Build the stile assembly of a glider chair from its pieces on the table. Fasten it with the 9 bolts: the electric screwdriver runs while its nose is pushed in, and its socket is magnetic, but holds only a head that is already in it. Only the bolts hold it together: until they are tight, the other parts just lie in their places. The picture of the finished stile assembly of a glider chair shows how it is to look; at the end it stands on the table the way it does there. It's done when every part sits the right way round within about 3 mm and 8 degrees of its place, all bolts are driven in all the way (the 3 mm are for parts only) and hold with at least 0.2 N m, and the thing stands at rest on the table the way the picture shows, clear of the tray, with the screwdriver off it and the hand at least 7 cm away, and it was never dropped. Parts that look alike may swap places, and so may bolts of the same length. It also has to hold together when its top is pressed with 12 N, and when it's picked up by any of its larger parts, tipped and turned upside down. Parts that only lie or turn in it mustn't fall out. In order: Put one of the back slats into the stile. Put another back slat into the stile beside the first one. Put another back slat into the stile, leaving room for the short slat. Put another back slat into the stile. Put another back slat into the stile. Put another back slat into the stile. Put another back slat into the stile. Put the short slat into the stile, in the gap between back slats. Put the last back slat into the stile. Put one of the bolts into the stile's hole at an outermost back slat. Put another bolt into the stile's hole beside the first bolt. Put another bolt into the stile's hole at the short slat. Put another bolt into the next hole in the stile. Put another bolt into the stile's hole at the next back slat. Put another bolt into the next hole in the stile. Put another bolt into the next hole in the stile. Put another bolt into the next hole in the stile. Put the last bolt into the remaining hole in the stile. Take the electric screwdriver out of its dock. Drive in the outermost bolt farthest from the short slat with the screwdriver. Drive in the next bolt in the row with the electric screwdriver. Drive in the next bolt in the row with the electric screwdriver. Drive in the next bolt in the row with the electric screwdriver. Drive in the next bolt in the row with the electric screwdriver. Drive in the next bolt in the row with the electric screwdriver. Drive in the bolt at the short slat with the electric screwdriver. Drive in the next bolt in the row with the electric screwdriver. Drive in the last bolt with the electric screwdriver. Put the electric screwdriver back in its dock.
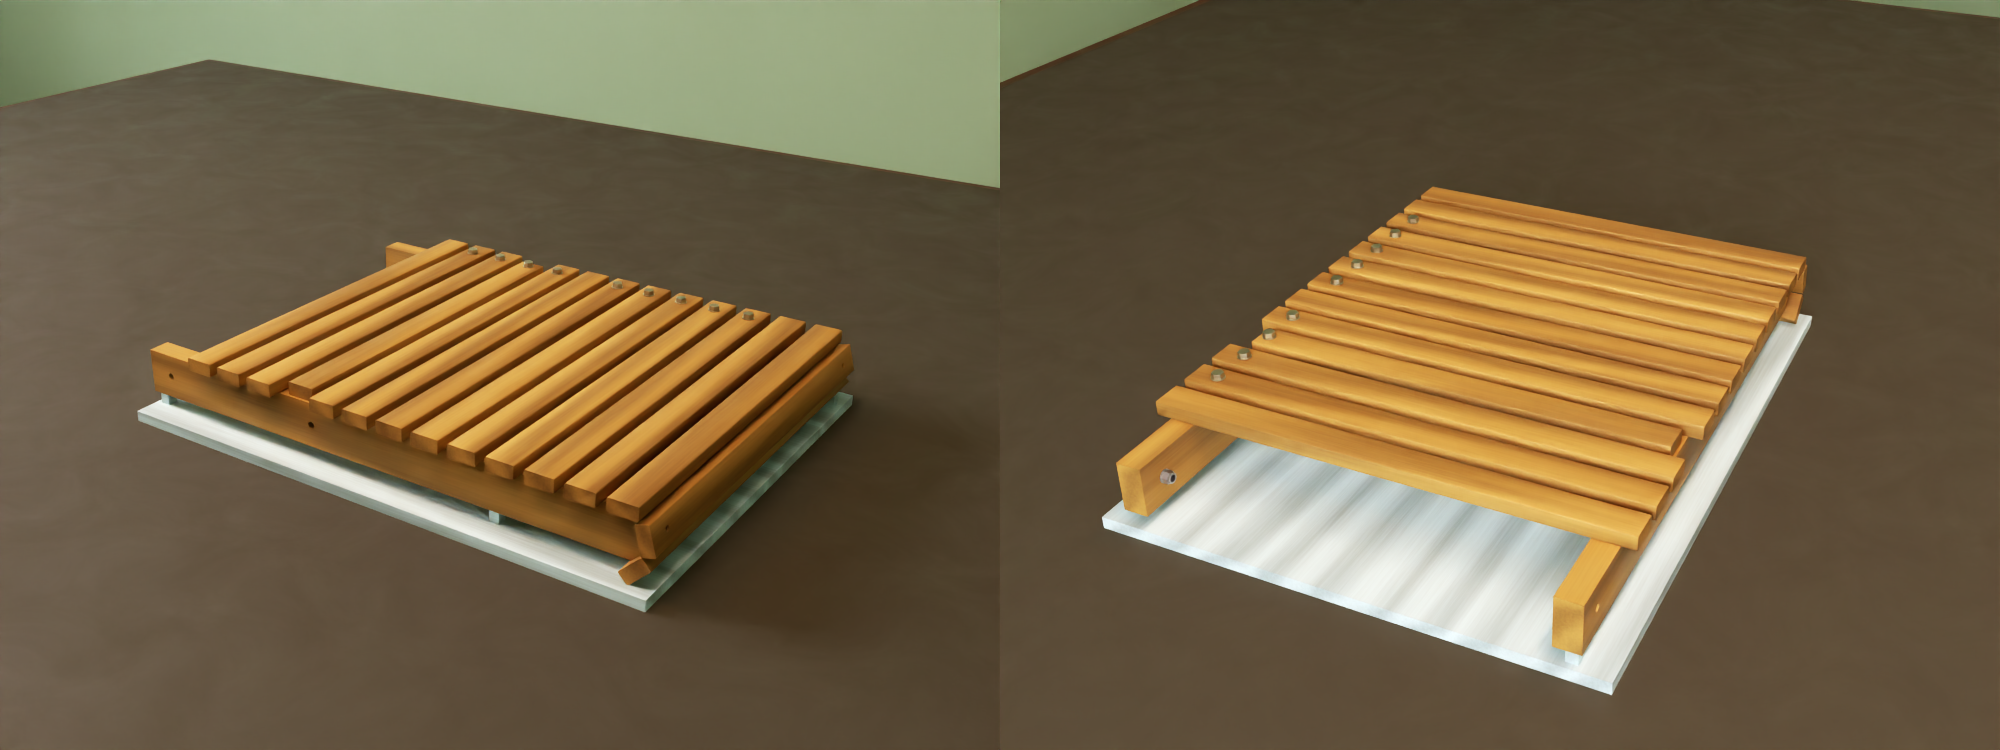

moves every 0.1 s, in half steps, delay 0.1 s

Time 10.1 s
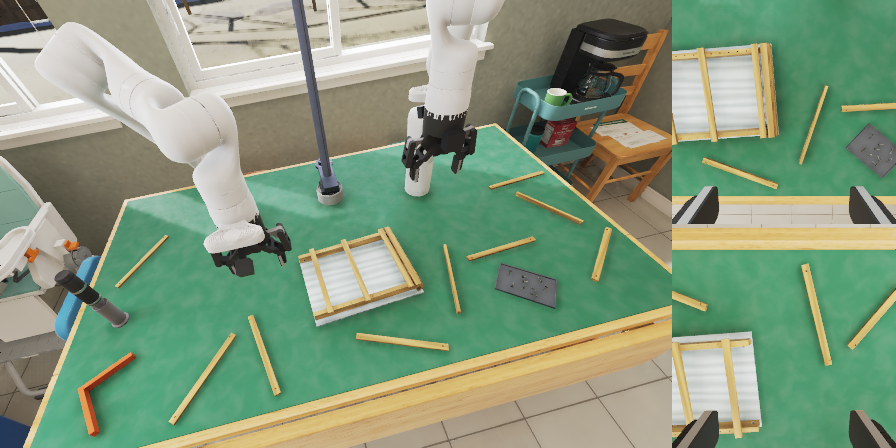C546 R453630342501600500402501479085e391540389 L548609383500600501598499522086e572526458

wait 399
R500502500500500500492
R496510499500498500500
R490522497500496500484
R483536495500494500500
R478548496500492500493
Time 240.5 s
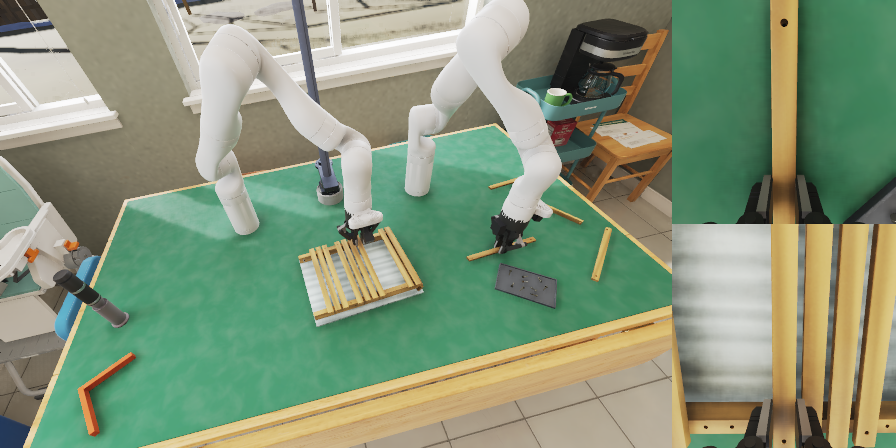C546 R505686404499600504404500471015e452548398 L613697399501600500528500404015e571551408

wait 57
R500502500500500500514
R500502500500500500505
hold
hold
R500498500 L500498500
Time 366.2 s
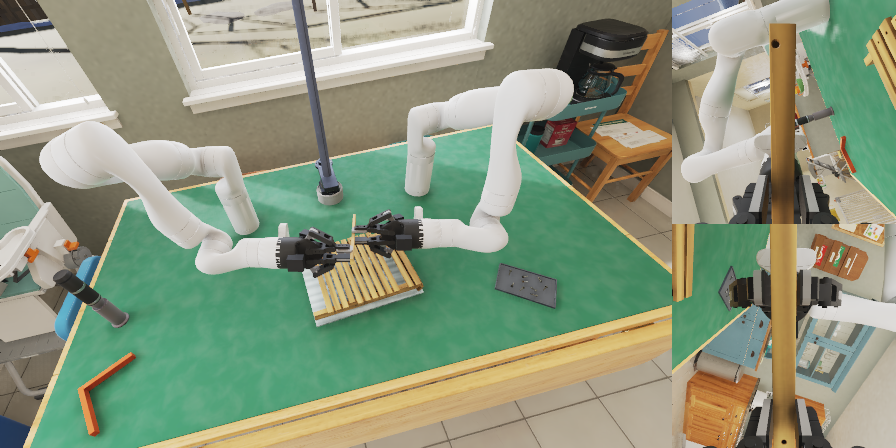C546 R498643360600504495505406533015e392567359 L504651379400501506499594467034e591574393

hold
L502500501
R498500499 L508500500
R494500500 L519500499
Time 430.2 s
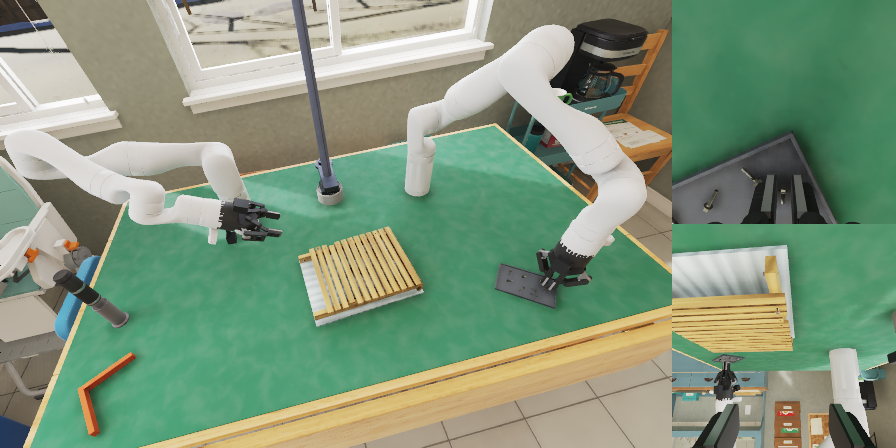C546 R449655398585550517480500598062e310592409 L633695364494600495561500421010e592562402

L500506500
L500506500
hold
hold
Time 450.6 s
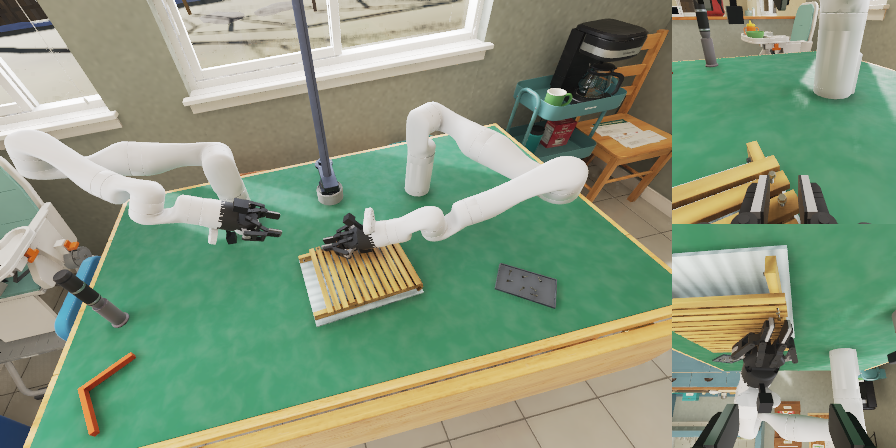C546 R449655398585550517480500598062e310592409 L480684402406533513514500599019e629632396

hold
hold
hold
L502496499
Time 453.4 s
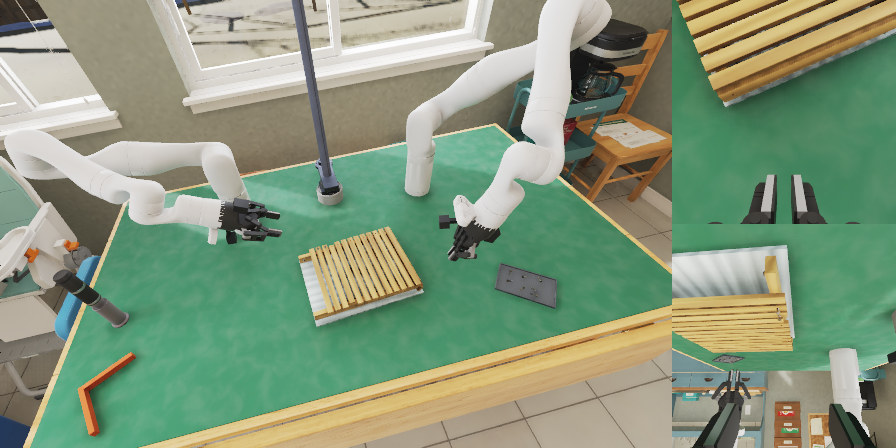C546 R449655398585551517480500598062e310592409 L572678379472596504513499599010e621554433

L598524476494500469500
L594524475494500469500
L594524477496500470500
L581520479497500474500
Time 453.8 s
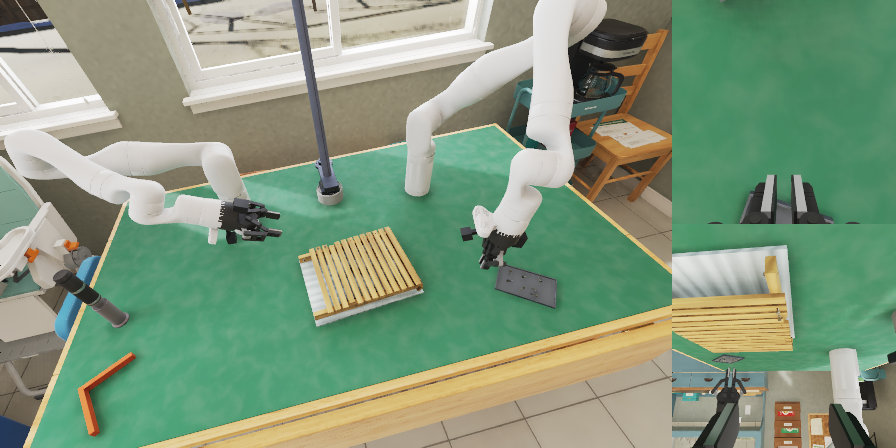C546 R449655398585551517480500598062e310592409 L592683375493600501513499599010e616552431

L565514483496500478500
L547510488496500484500
L532506490499502489500
L516504494
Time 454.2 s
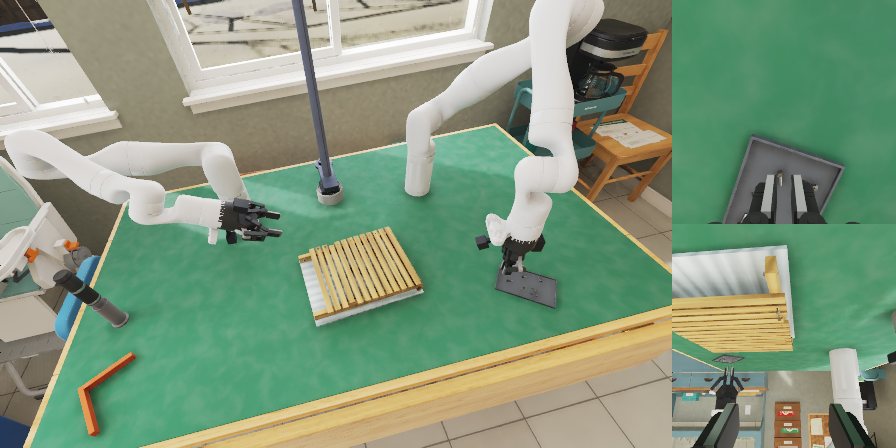C546 R449655398585551517480500598062e310592409 L605685372506600500513500599010e613552428

L505504497
L500502500499500498500
hold
hold
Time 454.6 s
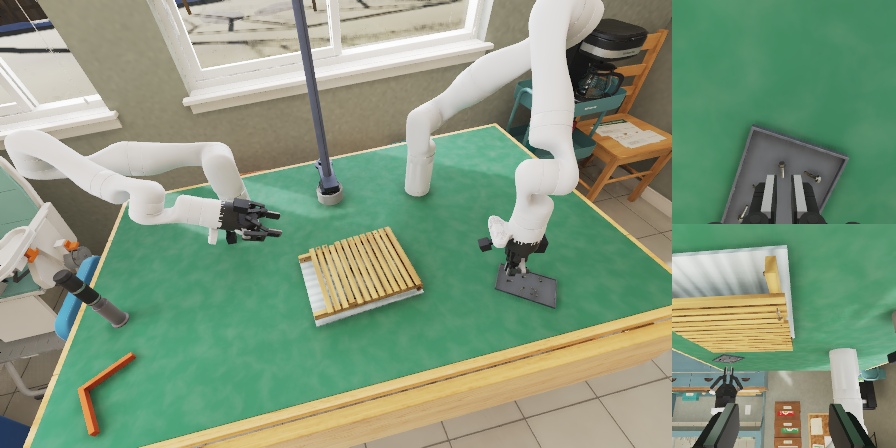C546 R449655398585551517480500598062e310592409 L606686371508600499513500599010e612552427

hold
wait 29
L500502500
L500506500
L500514500500498500500
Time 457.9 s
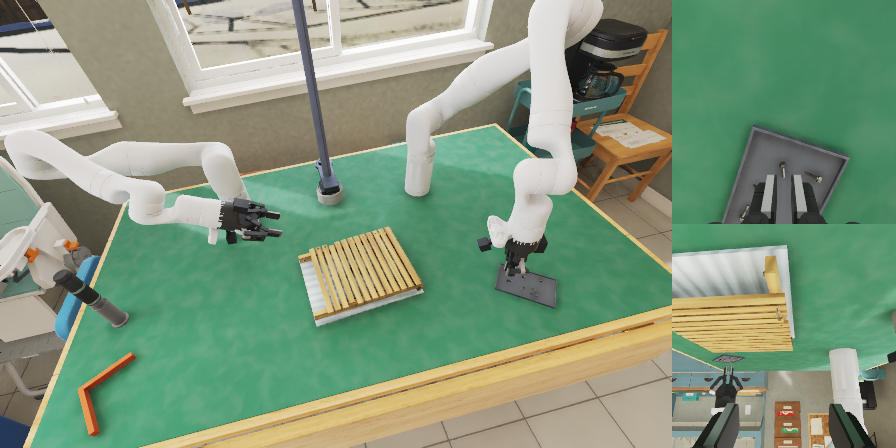C546 R449655398585550517480500598062e310592409 L606686371508600499513500599010e612552427

L500518500
L500522500500498500500
L500526500500496500500
L501528498
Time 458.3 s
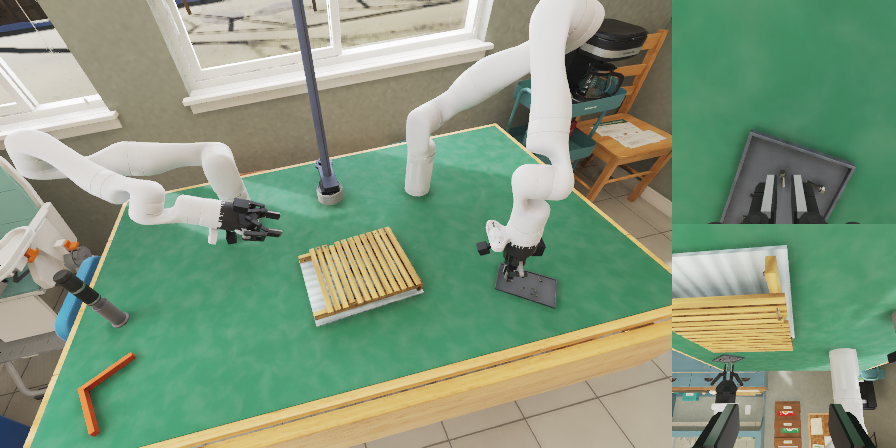C546 R449655398585550517480500598062e310592409 L606690371508600499512500599010e612553424

L501524498
L501518498
L498514499
L500510500
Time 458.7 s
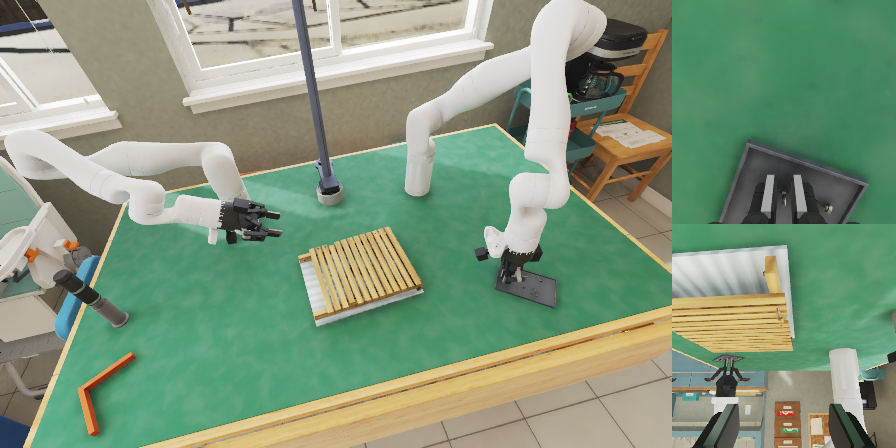C546 R449655398585551517480500598062e310592409 L606695371508600499511500599010e612556421

L500508500
L500506500
hold
L500506500
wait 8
L500506500500498500495
L500506500500498500495
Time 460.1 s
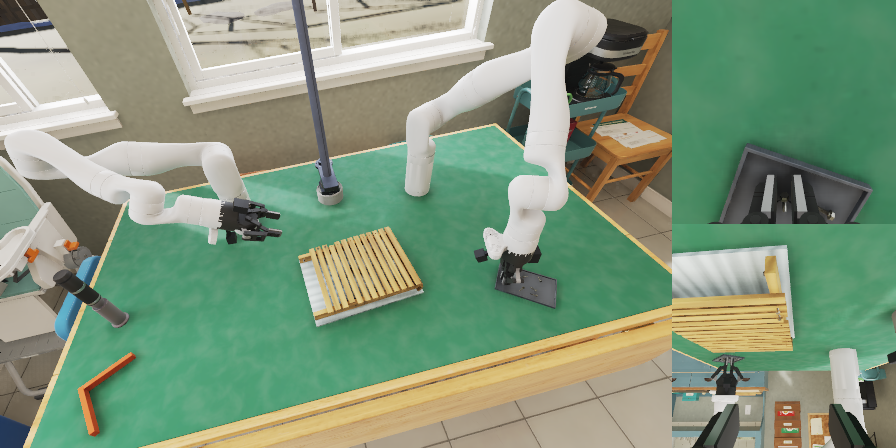C546 R449655398585550517480500598062e310592409 L606696371508600499511500599010e613557420

L500506500500500500495
L500506500500500500492
L500500500
hold
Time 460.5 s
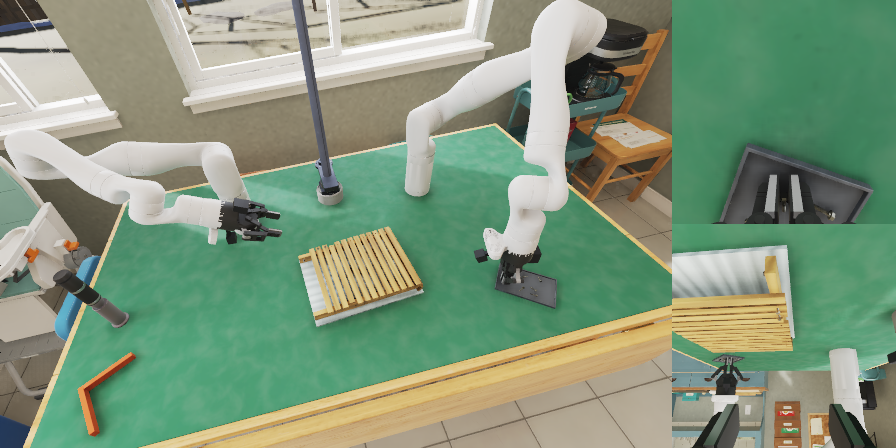C546 R449655398585550517480500598062e310592409 L606696371508600499510500599006e612557420

hold
L500506500
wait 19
L500500500
L499492502
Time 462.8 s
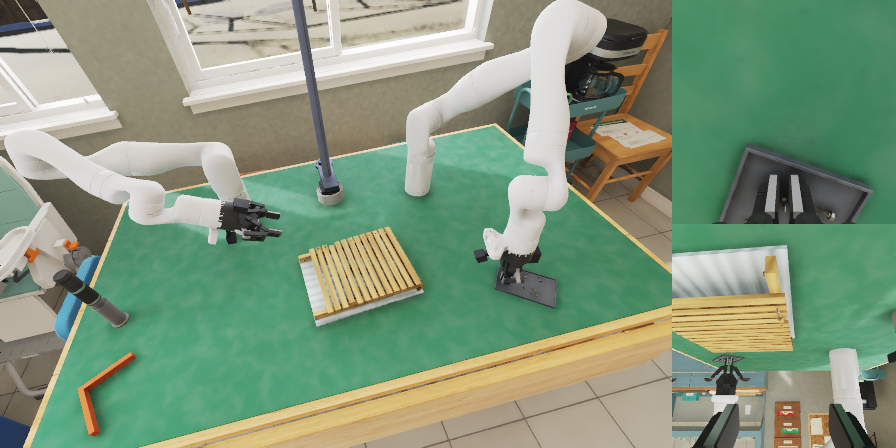C546 R449655398585550517480500598062e310592409 L606696371508600499510500599006e612557420

L495482503501500502500
L491472504501500504500
L477468508502502509500
L459466511505502512500
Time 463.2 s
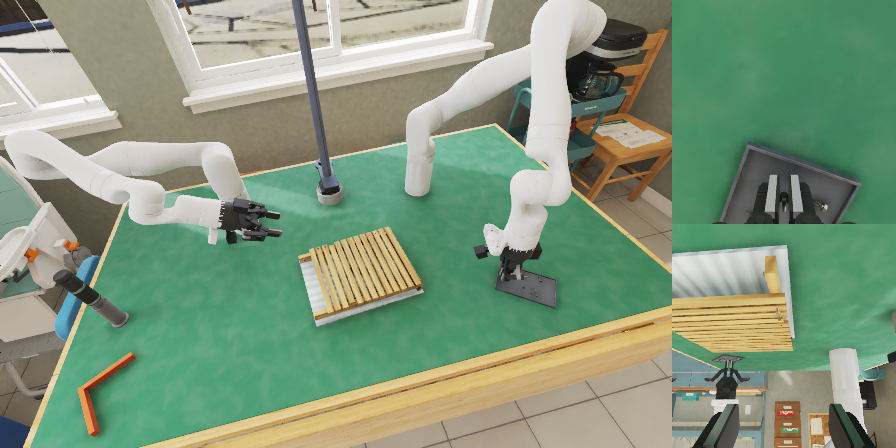C546 R449655398585550517480500598062e310592409 L605692371506600500510500599006e613555422

L442470515507504519500
L425476516507504525500
L410484522508504529500
L397488527510504532500
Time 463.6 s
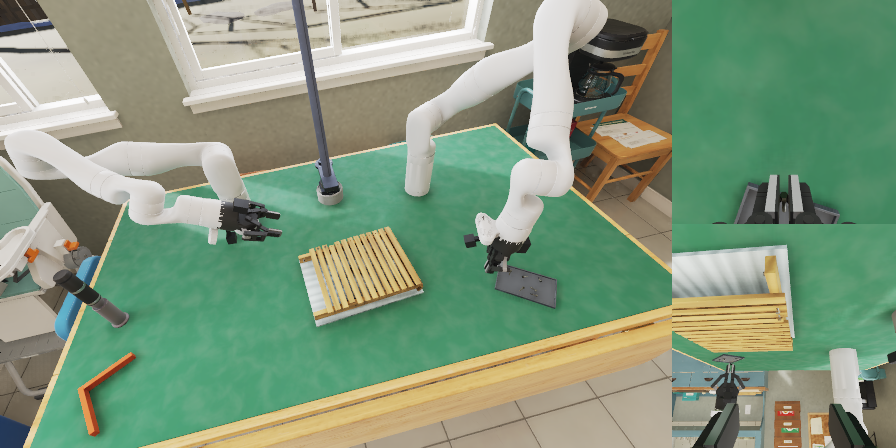C546 R449655398585550517480500598062e310592409 L591686375492600504513497599006e615554427

L392490528512506532500
L395488526509506534500
L395488526509504534500
L397488527509504534500
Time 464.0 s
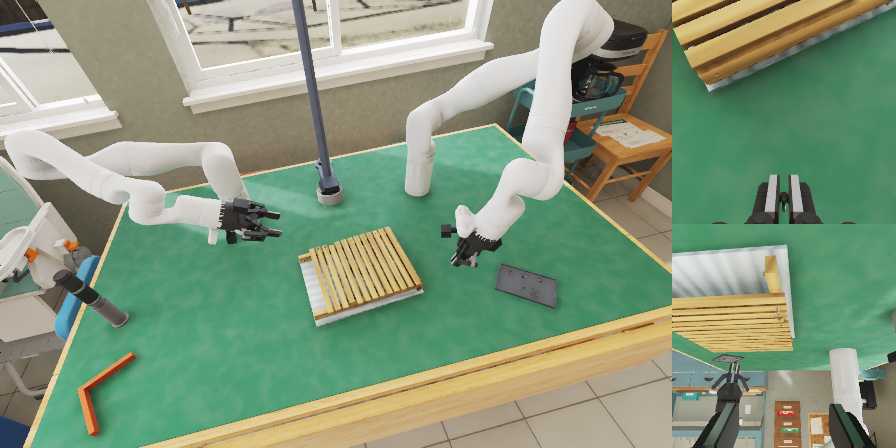C546 R449655398585550517480500598062e310592409 L570683380471595511518494598006e620558426

L396488529509506536500
L396486529509504536500
L394486528509504536500
L392486528507504533500
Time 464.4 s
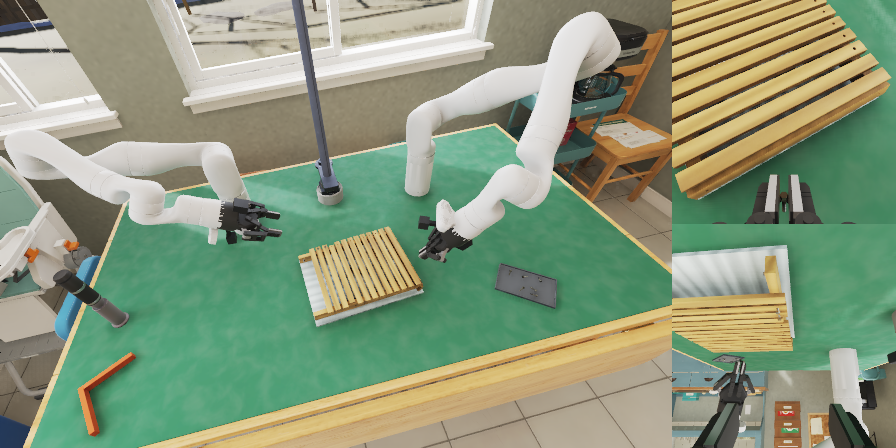C546 R449655398585550517480500598062e310592409 L548681386449584518523493597006e626566423

L394488530507504533500
L394488530507504535500
L396486529507504535500
L396486529507502535500
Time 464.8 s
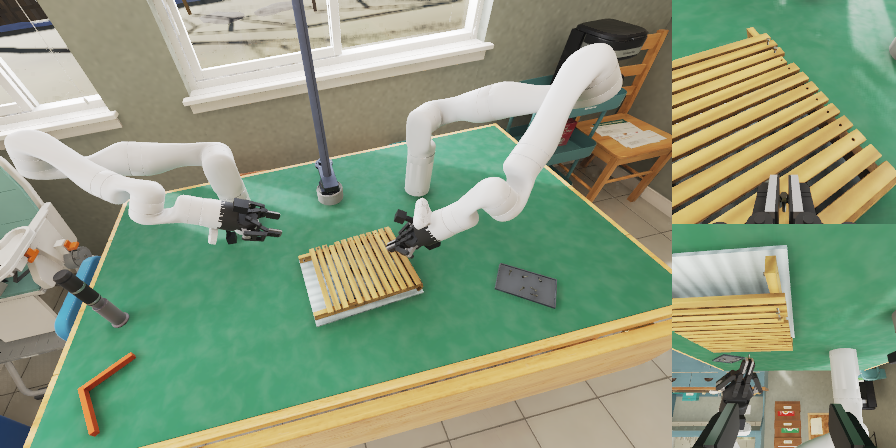C546 R449655398585550517480500598062e310592409 L526678392432569524527494596006e631579416

L398486529505502535500
L400486530505502535500
L403488526505502533500
L409492522506502531500
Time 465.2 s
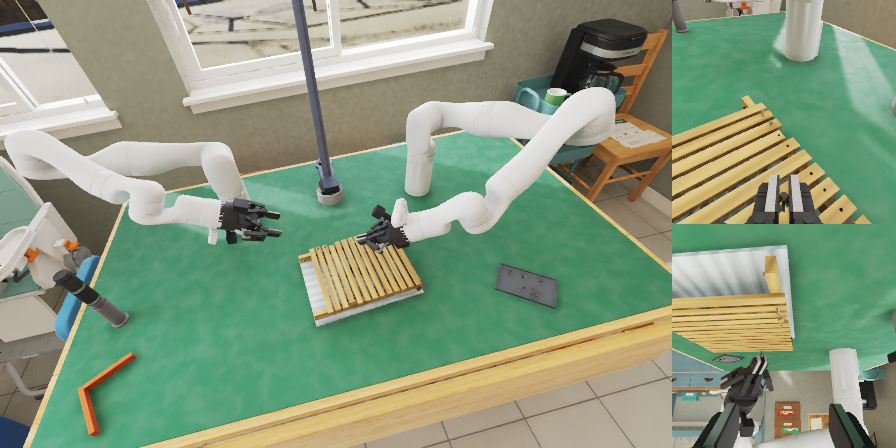C546 R449655398585550517480500598062e310592409 L505675398418550528531497595006e634597407

L421498521505500526500
L434504519504500522500
L452514513502500515500
L466520509501500511500
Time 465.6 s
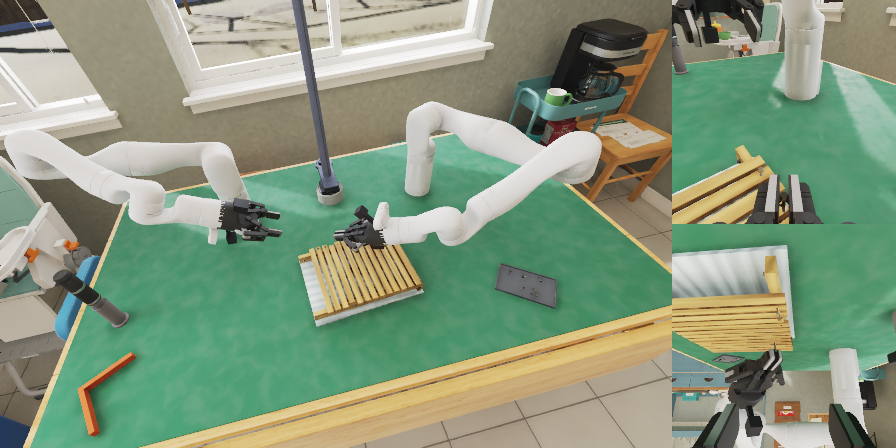C546 R449655398585551517480500598062e310592409 L489675402411534530532499595006e631618399

L482522505
L491520504
L498516501
L498514501
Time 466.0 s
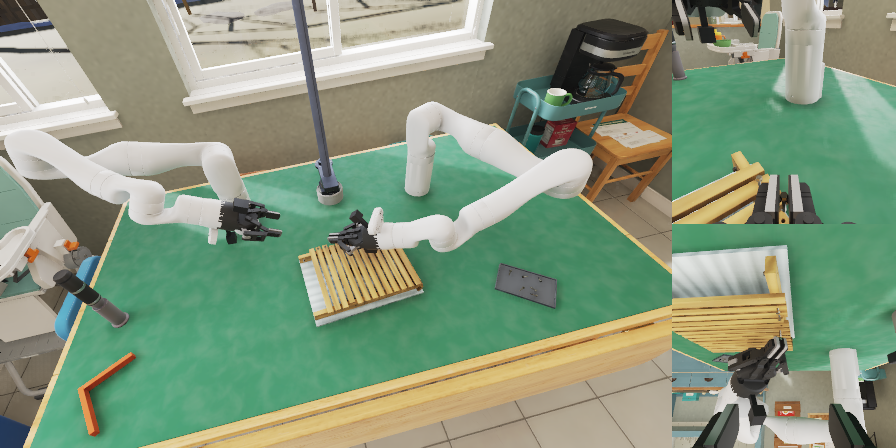C546 R449655398585551517480500598062e310592409 L485679403410530530532500595006e629627396

hold
hold
hold
hold
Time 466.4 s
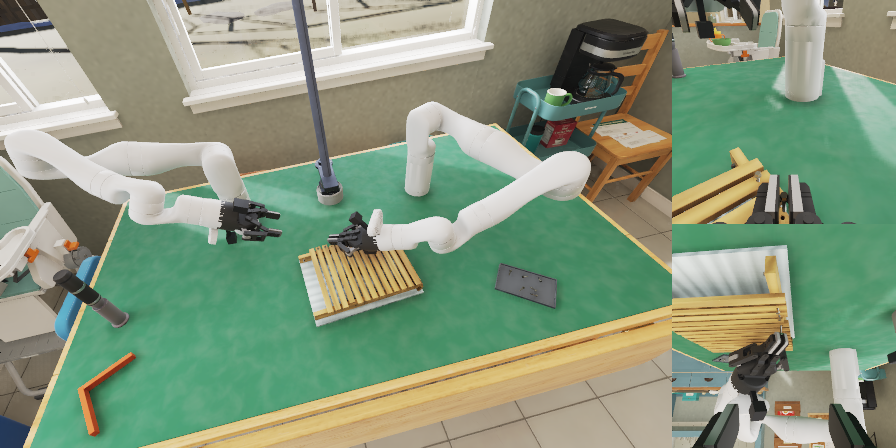C546 R449655398585550517480500598062e310592409 L485680403410531530532500595006e629628396

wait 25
L500502500
L500504500
L500506500
L498508499
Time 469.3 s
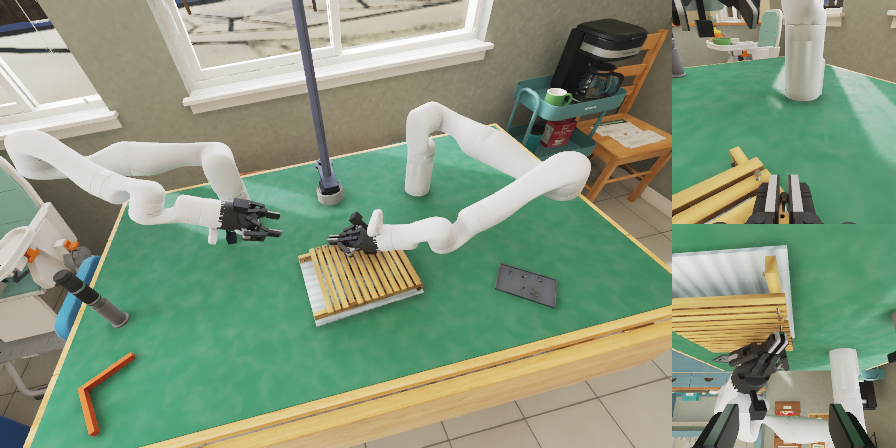C546 R449655398585550517480500598062e310592409 L485681403410531530532500595006e629629396

L498508499
L500506500
L500504500
hold
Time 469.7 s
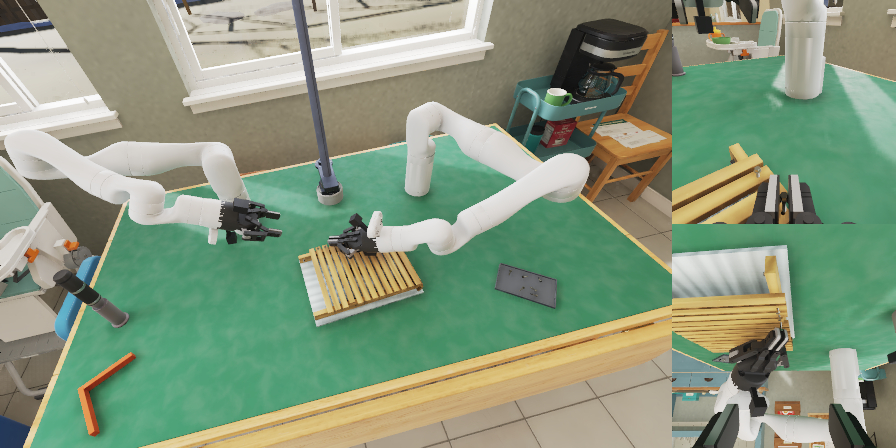C546 R449655398585550517480500598062e310592409 L485682403410531530532500595006e629630396

L500504500
hold
L500504500
hold
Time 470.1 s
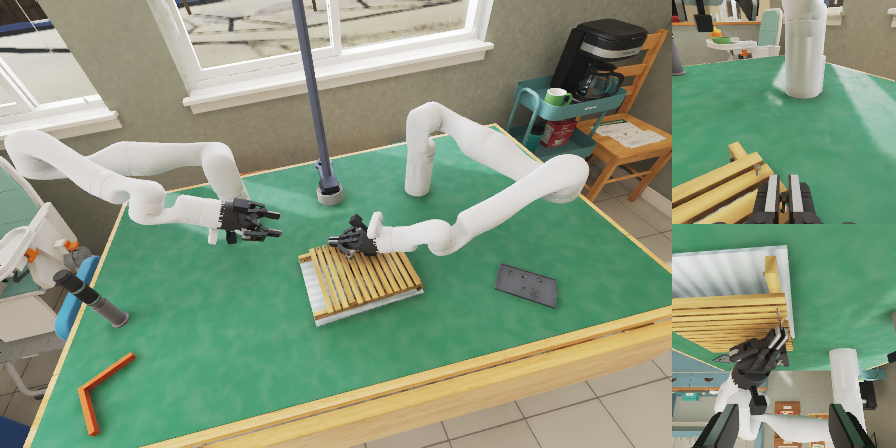C546 R449655398585550517480500598062e310592409 L485683403410530530532500595006e629630396

L500504500
L500506500
hold
hold
hold
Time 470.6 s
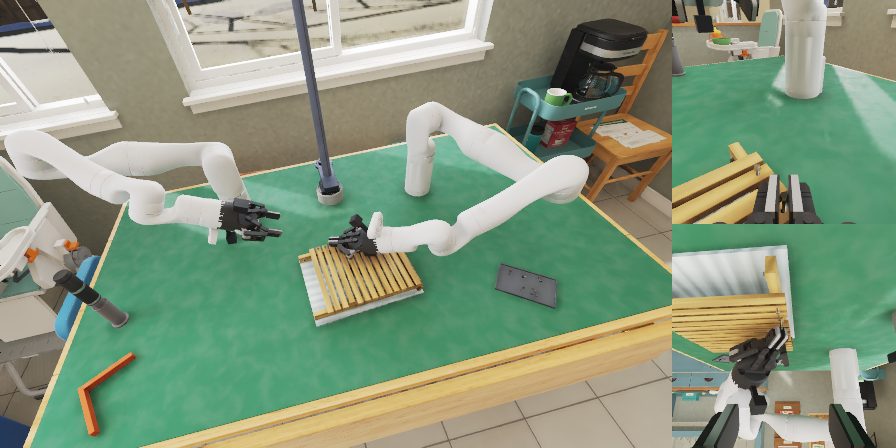C546 R449655398585550517480500598062e310592409 L485683403410530530532500595006e629631396

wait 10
L500504500
L500500500
L500496500
hold
L498498499
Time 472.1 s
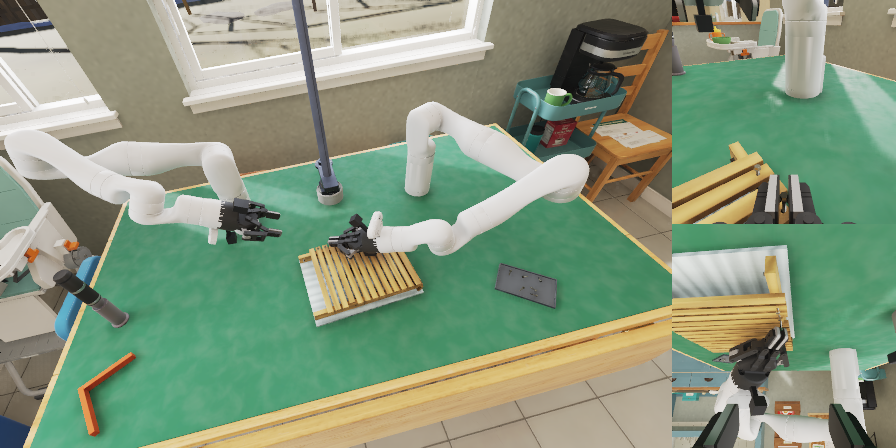C546 R449655398585550517480500598062e310592409 L485683403410531530532500595006e629630396

L498502499
hold
L501502498
L503502497
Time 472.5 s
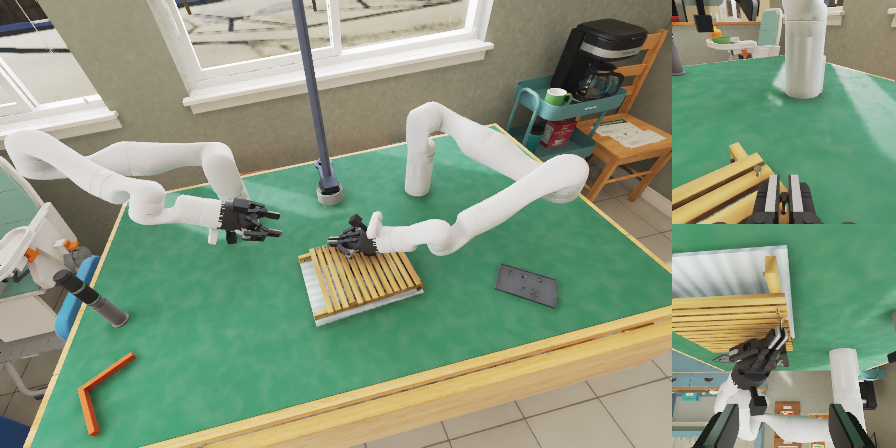C546 R449655398585550517480500598062e310592409 L485683403410531530532500595006e628630396

L502502501
hold
L499502502
hold
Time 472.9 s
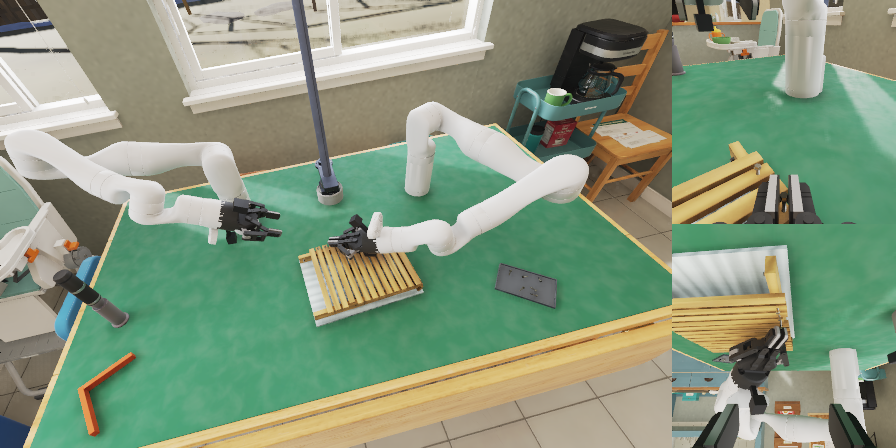C546 R449655398585550517480500598062e310592409 L485683403410531530532500595006e629631396

L501504498
hold
hold
hold
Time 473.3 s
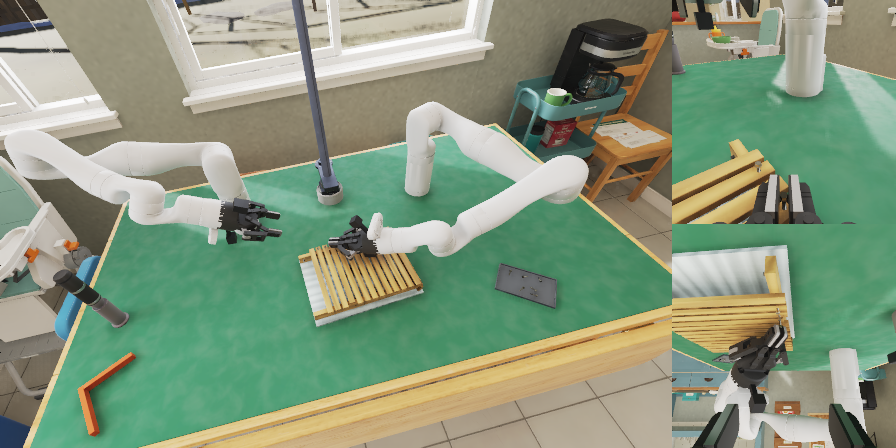C546 R449655398585550517480500598062e310592409 L485684403410531530532500595006e629631396

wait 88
L500500500500500500514
L500500500500500500504
hold
hold
hold
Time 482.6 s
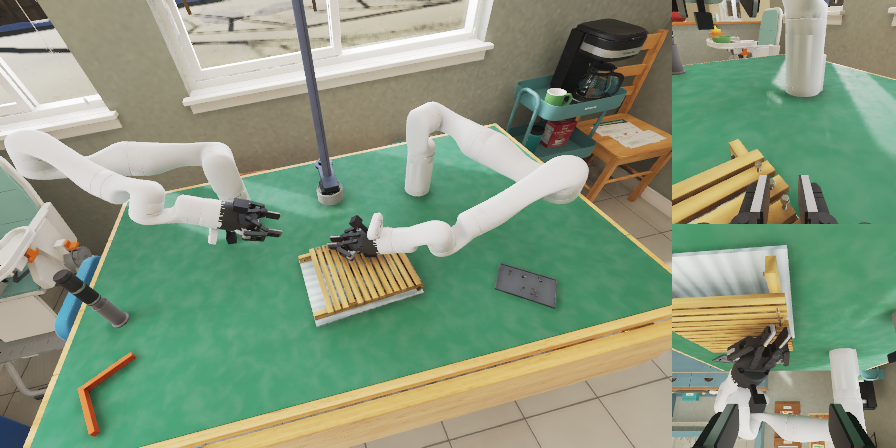C546 R449655398585550517480500598062e310592409 L485684403410531530532500595018e629631396

hold
hold
L500494500
L502488499
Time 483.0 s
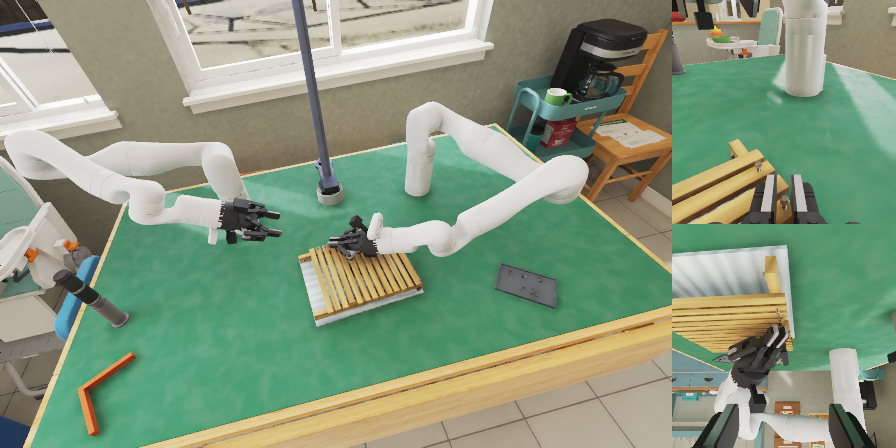C546 R449655398585550517480500598062e310592409 L485684403410531530532500595010e629631396

L509480498
L520476495499498496500
L533470493501498490500
L548466487502500486500
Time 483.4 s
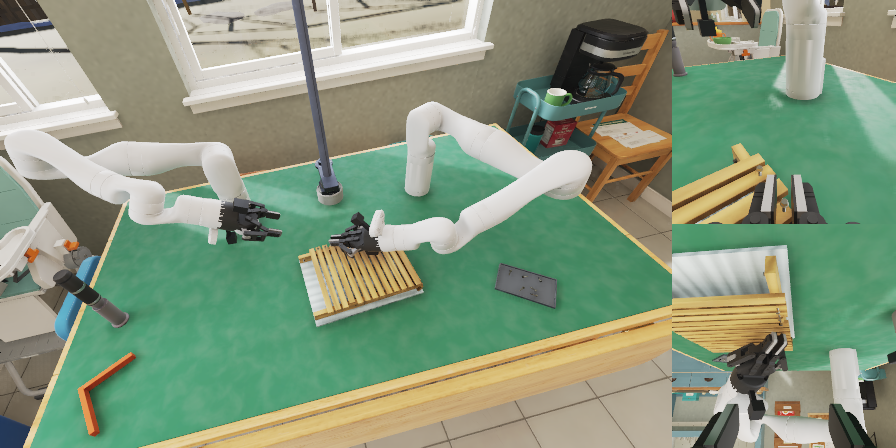C546 R449655398585550517480500598062e310592409 L487680402410532530531500595010e630627397

L565466483501498482500
L581468479501496475500
L590470482502498471500
L596472477502496470500
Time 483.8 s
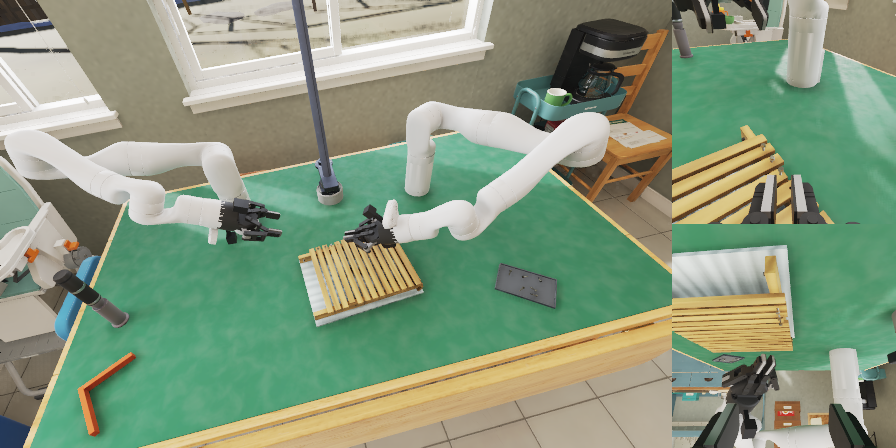C546 R449655398585550517480500598062e310592409 L500673399414543528529495596010e634606404

L598476476502496470500
L600482479501496469500
L600492479501494467500
L600500479501494467500
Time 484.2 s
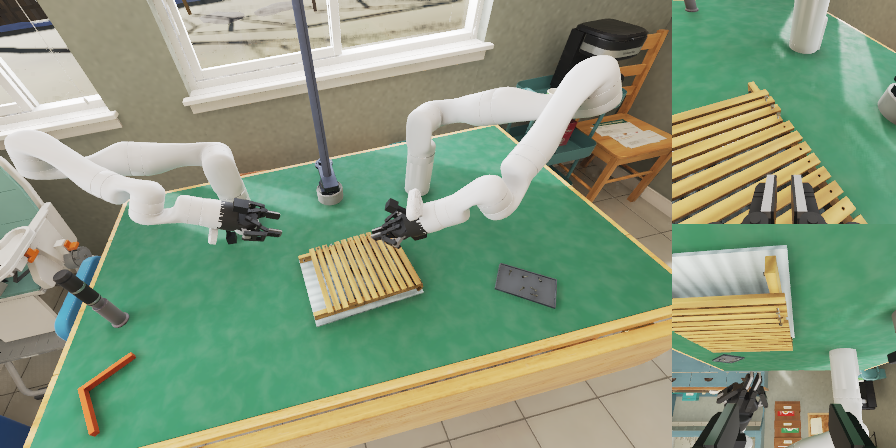C546 R449655398585550517480500598062e310592409 L521668394425561526524488596010e635582417

L600510477501494469500
L601516475501492469500
L605522476499492466500
L605524476499492466500
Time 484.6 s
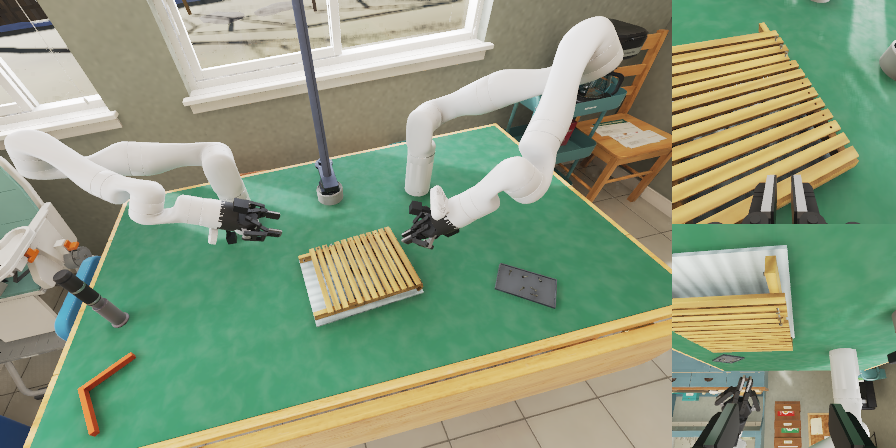C546 R449655398585550517480500598062e310592409 L542669390439576522515484598010e631568426

L604526478499492468500
L604526478497490468500
L604526478497490468500
L603526475495490467500
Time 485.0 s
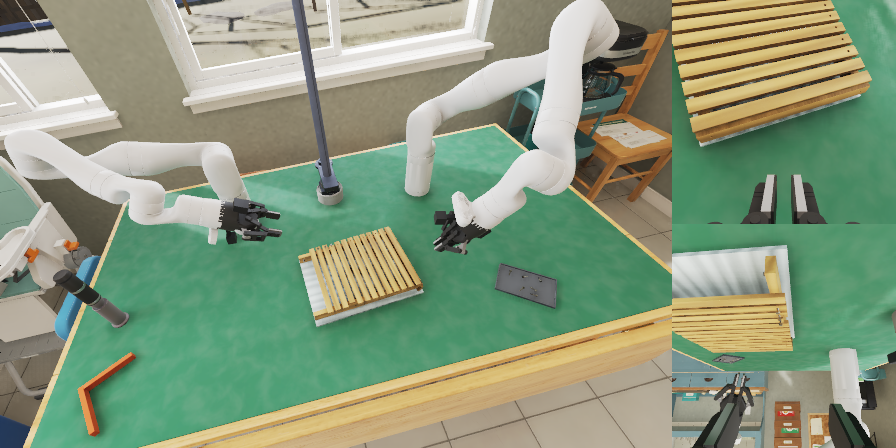C546 R449655398585551517480500598062e310592409 L563674385456588517504483598010e626560430

L600524477494490469500
L598520476494490469500
L600520477494490469500
L598520476494490469500
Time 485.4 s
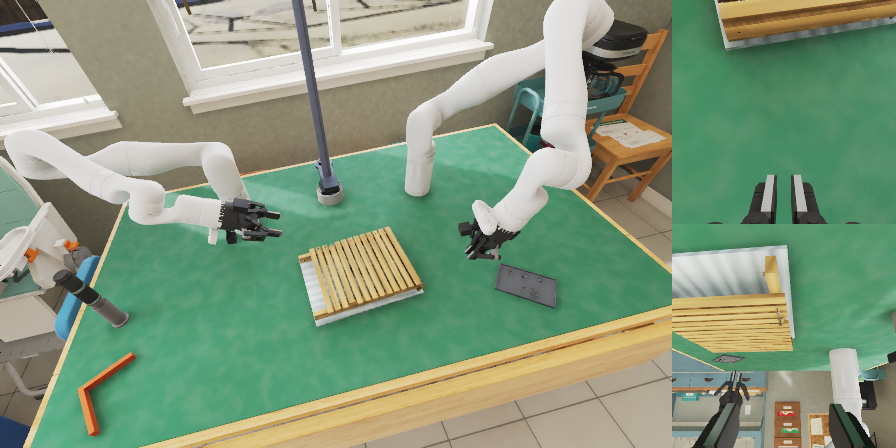C546 R449655398585551517480500598062e310592409 L585678380475596512493486599010e622555432

L600522477492490469500
L596522476492490471500
L585520480493490475500
L568518486493492479500
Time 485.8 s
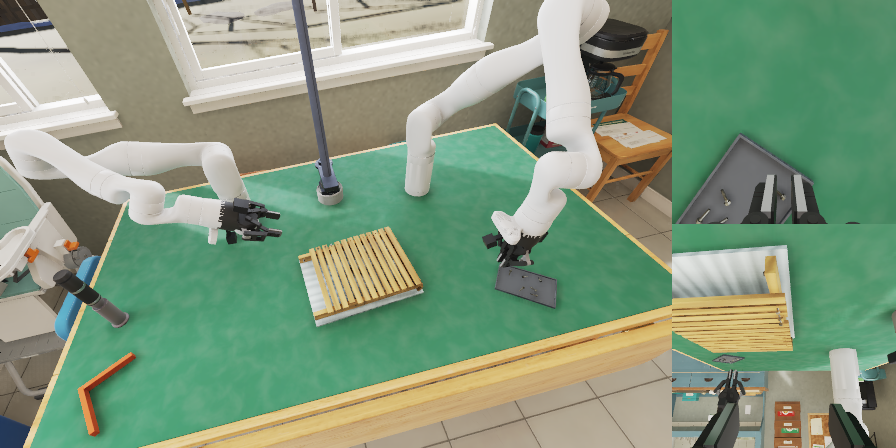C546 R449655398585551517480500598062e310592409 L605683375495600506483493598010e618553430

L549512489494496484500
L535510493495498488500
L518504495498498493500
hold
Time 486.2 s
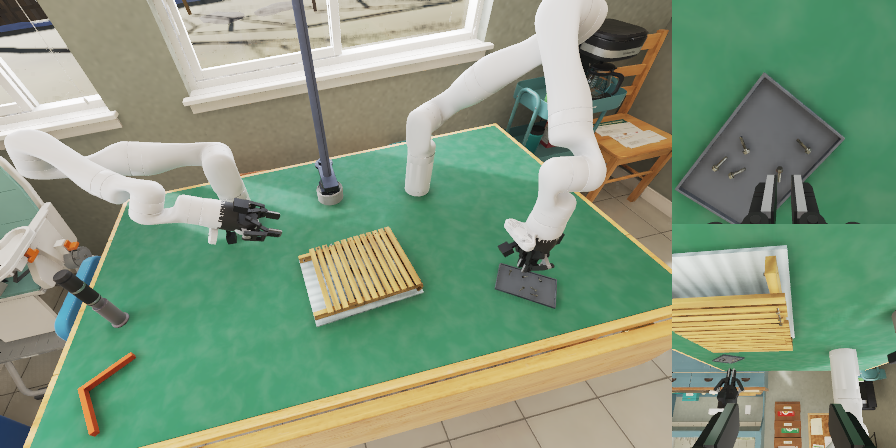C546 R449655398585551517480500598062e310592409 L617685373506600502479499598010e616553429

hold
hold
hold
hold
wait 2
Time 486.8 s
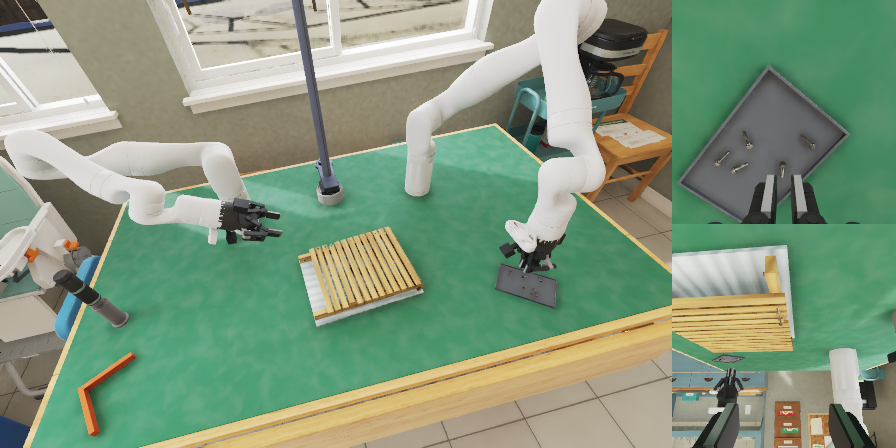C546 R449655398585550517480500598062e310592409 L617685373508600502478500598010e616553428

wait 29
L500504500
L502508501500502500500
L501514502500504500500
L500518500500506500500
L498524499500506500500
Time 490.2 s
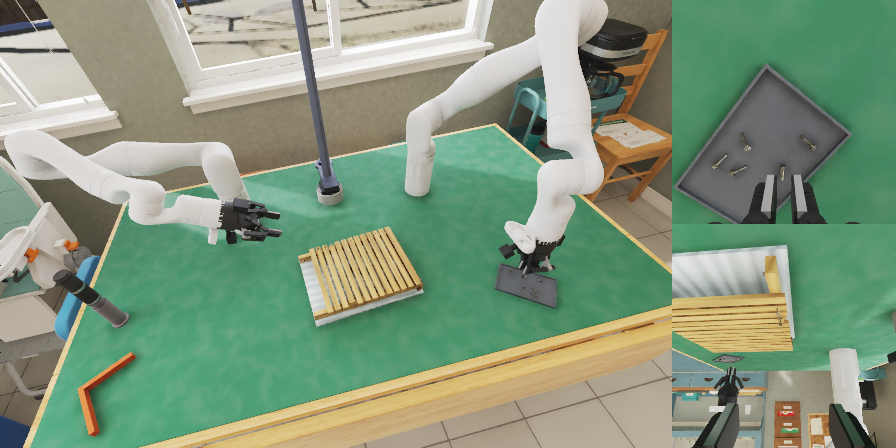C546 R449655398585550517480500598062e310592409 L618687373508600502480500598010e616553428

L498526499500506500500
L500526500500506500500
L500524500
L500520500500502500500
